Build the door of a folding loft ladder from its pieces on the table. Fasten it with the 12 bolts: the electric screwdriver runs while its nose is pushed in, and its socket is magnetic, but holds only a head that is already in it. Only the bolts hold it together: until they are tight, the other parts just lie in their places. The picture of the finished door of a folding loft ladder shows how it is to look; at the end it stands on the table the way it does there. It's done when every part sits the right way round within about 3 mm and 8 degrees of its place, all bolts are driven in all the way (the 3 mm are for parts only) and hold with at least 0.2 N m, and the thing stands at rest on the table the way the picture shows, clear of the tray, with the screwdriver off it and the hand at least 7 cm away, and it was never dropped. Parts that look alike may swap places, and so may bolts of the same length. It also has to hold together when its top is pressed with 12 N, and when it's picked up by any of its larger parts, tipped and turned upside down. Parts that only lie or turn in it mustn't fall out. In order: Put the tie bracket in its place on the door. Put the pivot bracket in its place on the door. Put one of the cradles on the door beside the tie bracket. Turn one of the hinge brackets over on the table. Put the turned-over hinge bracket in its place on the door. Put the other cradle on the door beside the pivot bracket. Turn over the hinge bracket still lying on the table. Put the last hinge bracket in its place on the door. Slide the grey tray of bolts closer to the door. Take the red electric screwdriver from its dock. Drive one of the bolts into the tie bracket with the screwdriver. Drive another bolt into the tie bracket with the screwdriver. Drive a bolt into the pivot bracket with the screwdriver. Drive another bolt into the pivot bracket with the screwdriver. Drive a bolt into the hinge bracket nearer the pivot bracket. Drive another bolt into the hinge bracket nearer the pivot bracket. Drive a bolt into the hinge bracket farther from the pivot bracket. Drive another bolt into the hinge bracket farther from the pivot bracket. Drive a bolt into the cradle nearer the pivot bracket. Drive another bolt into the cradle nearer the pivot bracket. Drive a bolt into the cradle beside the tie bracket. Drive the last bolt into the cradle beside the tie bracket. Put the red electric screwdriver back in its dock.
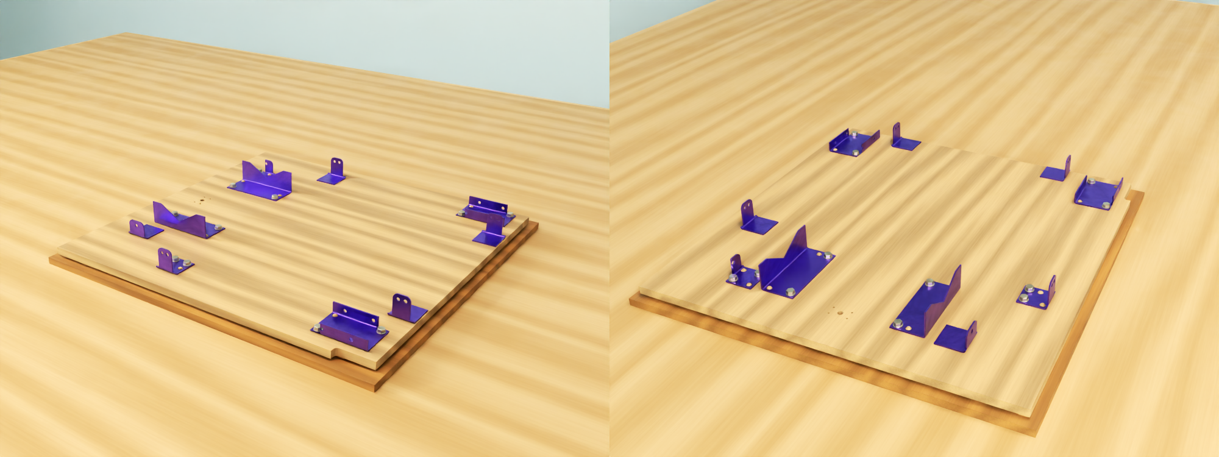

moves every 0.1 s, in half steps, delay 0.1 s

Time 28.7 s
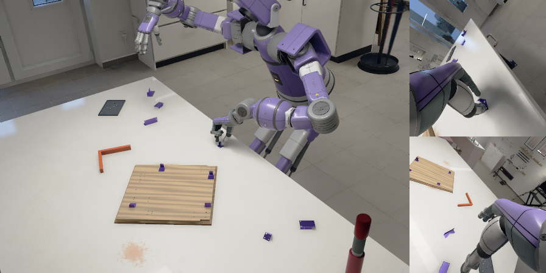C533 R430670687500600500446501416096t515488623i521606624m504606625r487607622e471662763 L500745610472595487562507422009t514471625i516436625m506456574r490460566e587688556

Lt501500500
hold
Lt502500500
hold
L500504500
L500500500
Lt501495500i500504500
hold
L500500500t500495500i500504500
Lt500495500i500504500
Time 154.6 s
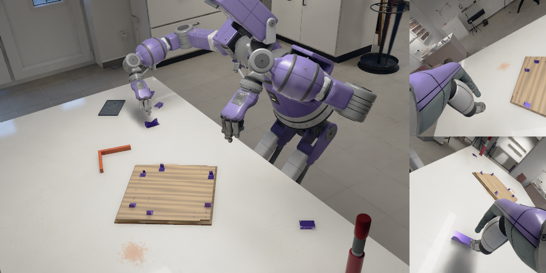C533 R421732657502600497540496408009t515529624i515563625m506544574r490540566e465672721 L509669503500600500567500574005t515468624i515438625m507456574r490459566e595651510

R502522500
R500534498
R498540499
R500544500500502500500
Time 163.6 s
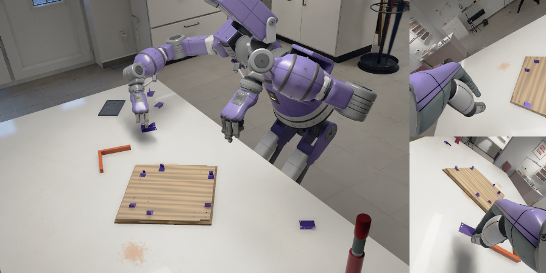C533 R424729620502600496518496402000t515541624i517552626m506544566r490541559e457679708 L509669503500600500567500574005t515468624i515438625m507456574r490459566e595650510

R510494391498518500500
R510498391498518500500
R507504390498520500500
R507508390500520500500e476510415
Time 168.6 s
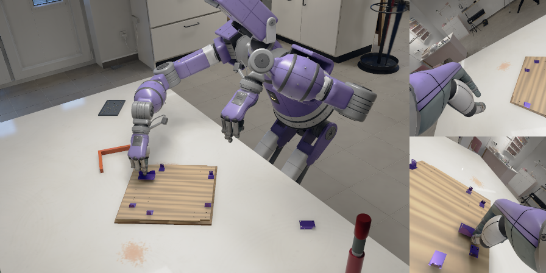C533 R429738554502600495479495402000t515540625i517552626m506544566r490541559e448689653 L509669503500600500567500574005t515468624i515438625m507456574r490459566e595650510

R500516500
R500510500
hold
R500504500
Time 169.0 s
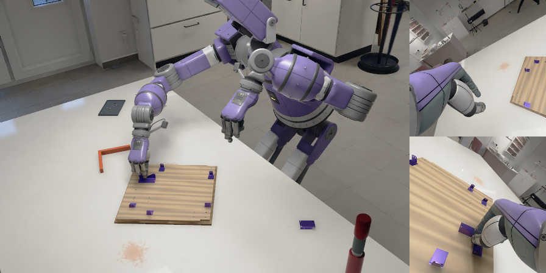C533 R429741554502600494479494402000t515540625i517551626m506544566r490541559e448691653 L509669503500600500567500574005t515468624i515438625m507456574r490459566e595650510

Ri500495498
hold
Rt500507498i501495498m500500501
hold
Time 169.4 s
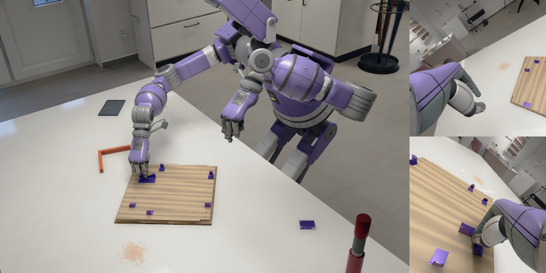C533 R429742554502600493479494402000t516542624i517547624m506544566r490541559e448691653 L509669503500600500567500574005t515468624i515438625m507456574r490459566e595650510

hold
hold
Rm500500499
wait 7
Ri500498499
hold
hold
Rt501508498
hold
R500500498
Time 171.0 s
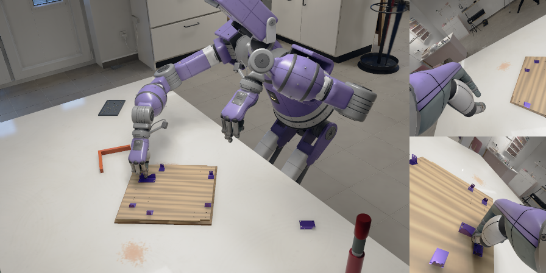C533 R429742554502600494479494402000t515542624i518547624m506544566r490541559e448691653 L509669503500600500567500574005t515468624i515438625m507456574r490459566e595650510

hold
R500500498
hold
R500498500
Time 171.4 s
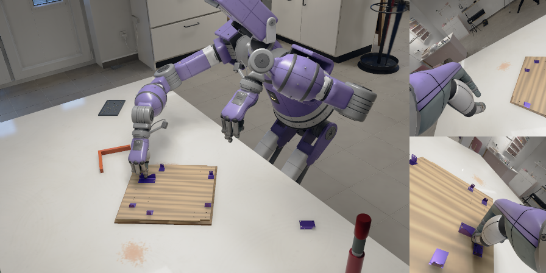C533 R429742554502600494479494402000t515542625i518547624m506544566r490541559e448691653 L509669503500600500567500574005t515468624i515438625m507456574r490459566e595650510

R498500500
R496500499
R497500497
hold
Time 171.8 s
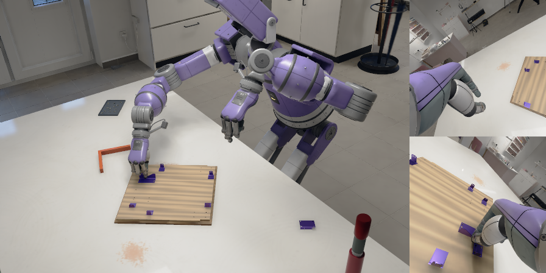C533 R429742554502600494479494402000t516542625i518547624m506544566r490541559e448691653 L509669503500600500567500574005t515468624i515438625m507456574r490459566e595650510

R499500496
R501500496i500499500
R501500498
R504500501
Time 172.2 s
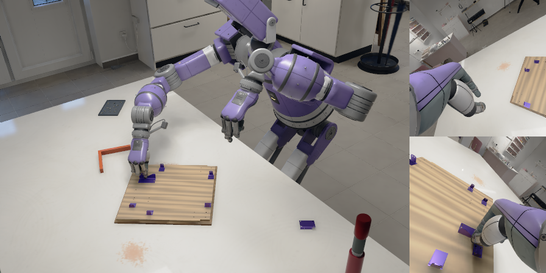C533 R429742553502600494479494402000t516541625i518546624m506544566r490541559e449691652 L509669503500600500567500574005t515468624i515438625m507456574r490459566e595650510

R503500503
R500500502
R496500501i501496499
hold
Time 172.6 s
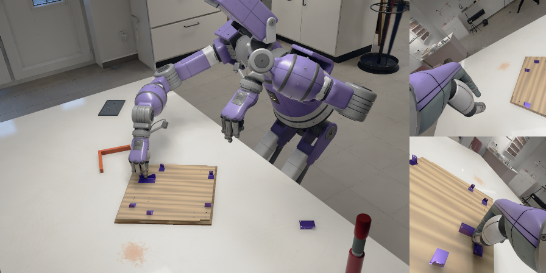C533 R430741554502600494479494402000t515543625i517548625m506544566r490541559e448691653 L509669503500600500567500574005t515468624i515438625m507456574r490459566e595650510

R496500499
R497500497
R499500494
hold
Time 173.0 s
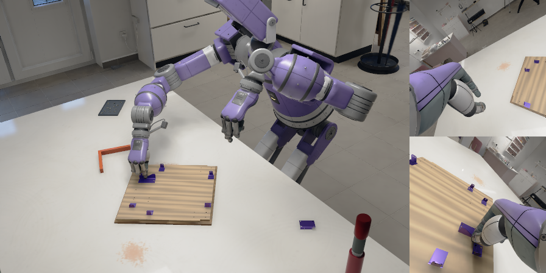C533 R429741554502600494479494402000t516542625i518548625m506544566r490541559e448691653 L509669503500600500567500574005t515468624i515438625m507456574r490459566e595650510

R500502498i500497499
R502502500
hold
hold
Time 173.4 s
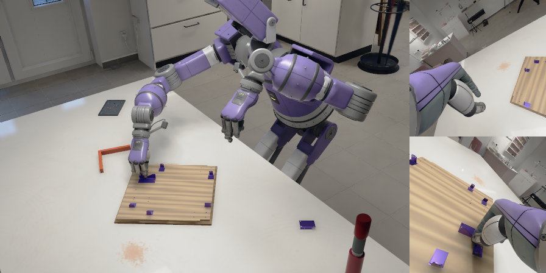C533 R429742554502600494479494402000t515542625i517547624m506544566r490541559e449691653 L509669503500600500567500574005t515468624i515438625m507456574r490459566e595650510

hold
hold
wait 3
Rt502509497
hold
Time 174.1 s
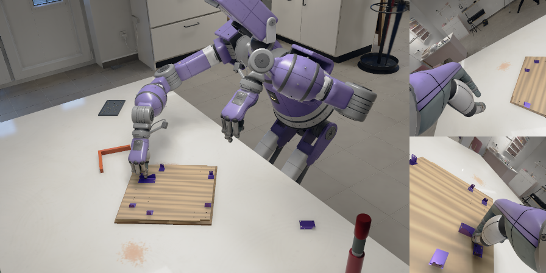C533 R429742554502600494479494402000t515542625i517547624m506544566r490541559e449691653 L509669503500600500567500574005t515468624i515438625m507456574r490459566e595650510

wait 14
Rt501505498i500498499
Rt500501500i500499500
Rt500499500i500501500
Rt500499500i500502501
Rt500498500i499503501
Rt500498500
Rt500493500i499508501m500500502r500500502
Rt500488499i498511500m500499505r500499504
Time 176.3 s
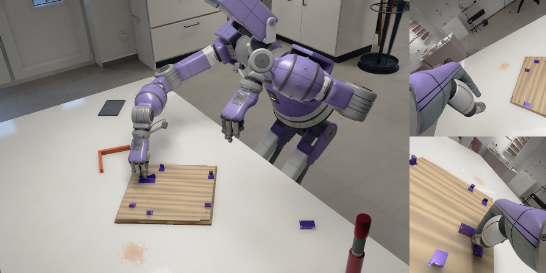C533 R429742553502600494479494402000t515540625i517551625m506544566r490541559e449691653 L509669503500600500567500574005t515468624i515438625m507456574r490459566e595650510

Rt500487499i498511500m500500506r500499505
Rt500493500i499507499m500500505r500499504
hold
Rt500500501m500500502r500500502
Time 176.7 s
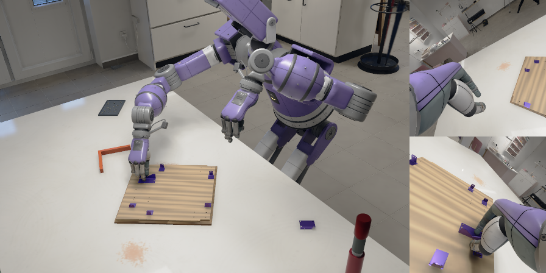C533 R429742553502600494479494402009t515529624i515561626m506544572r490540564e449691653 L509669503500600500567500574005t515468624i515438625m507456574r490459566e595650510

R498500500
R498494500t500501500
R500482500
R500460500t500502500
R500448500t500503500
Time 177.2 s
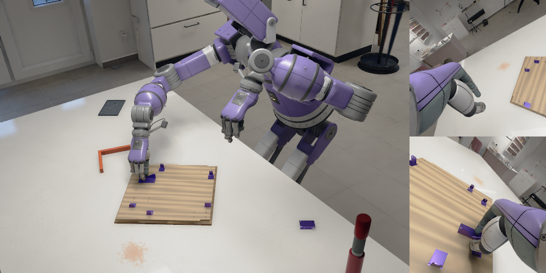C533 R429740553502600494479494402008t515529624i515561625m506544574r490540566e448691653 L509669503500600500567500574005t515468624i515438625m507456574r490459566e595650510

R500450500
R500462500e492476502
R500478500
hold
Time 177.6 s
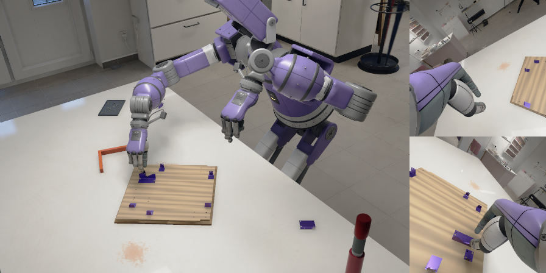C533 R429730554502600493479494402006t515532624i515561625m506544574r490540566e447686653 L509669503500600500567500574005t515468624i515438625m507456574r490459566e595650510

R500500500
hold
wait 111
B500502500
B500507500
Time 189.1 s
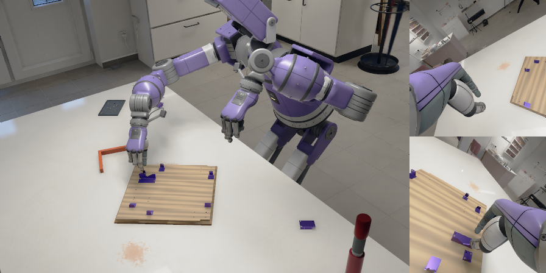C533 R429730554502600494479494402005t515532624i515561625m506544574r490540566e446685653 L509669503500600500567500574005t515468624i515438625m507456574r490459566e595650510

B500514500
B500521501
B500527501
B500531501
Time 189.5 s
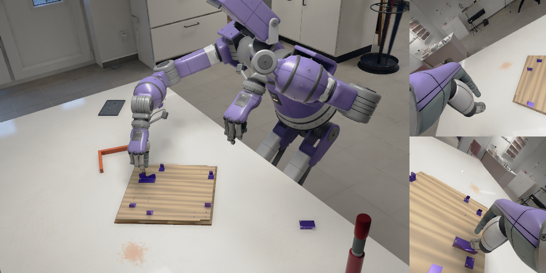C533 R432730549502600493479494402005t515532624i515561625m506544574r490540566e449685649 L512669499500600500567500574005t515468624i515438625m507456574r490459566e598650506

B500534500
B500535501
B501535501
B501534501
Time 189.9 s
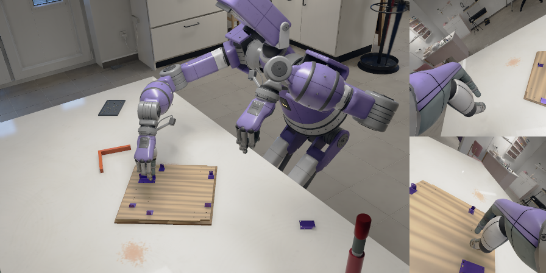C533 R440730537502600494480494402005t515532624i515561625m506544574r490540566e457685637 L520669487500600500567500574005t515468624i515438625m507456574r490459566e606650494

B500532500
B500528500
B500523501
B500517501
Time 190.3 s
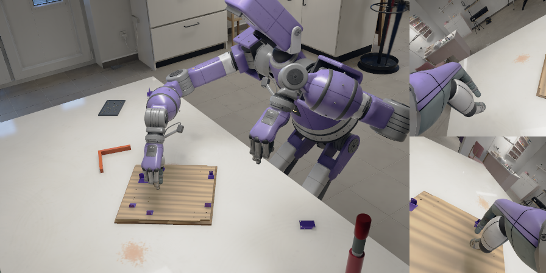C533 R447730525502600494480494402005t515532624i515561625m506544574r490540566e464685625 L528669475500600500567500574005t515468624i515438625m507456574r490459566e613650483

B500511500
hold
hold
hold
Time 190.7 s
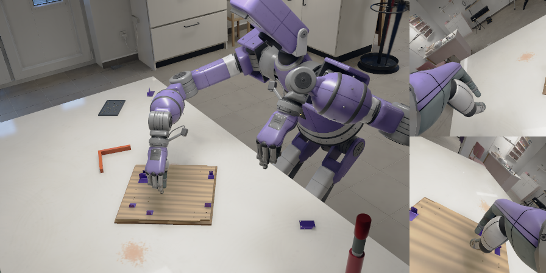C533 R450729521502600494480494402005t515532624i515561625m506544574r490540566e467685621 L531669471499600500567500574005t515468624i515438625m507456574r490459566e616650479

hold
hold
hold
hold
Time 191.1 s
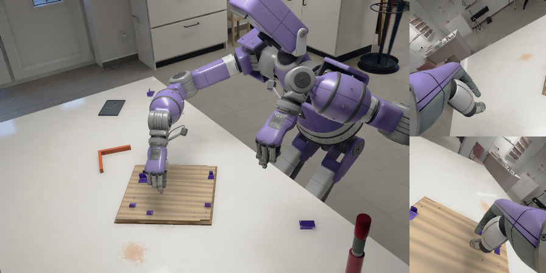C533 R450730521502600494480494402005t515532624i515561625m506544574r490540566e466685621 L530669471500600500567500574005t515468624i515438625m507456574r490459566e616650479

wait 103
Rt499495501i499506501
Rt499482503i499521503
Rt500467501i499534500
Rt501463498i500536497
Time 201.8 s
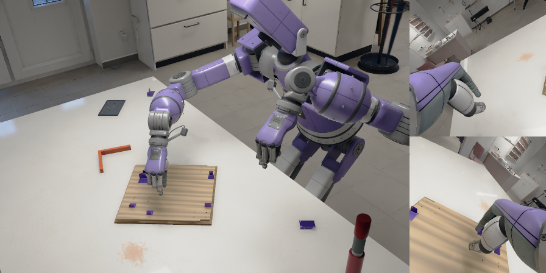C533 R450730521502600494480494402023t514521627i514575628m506544574r490540566e466685621 L530669471500600500567500574005t515468624i515438625m507456574r490459566e616650479

Rt501472496i501524496
hold
hold
hold
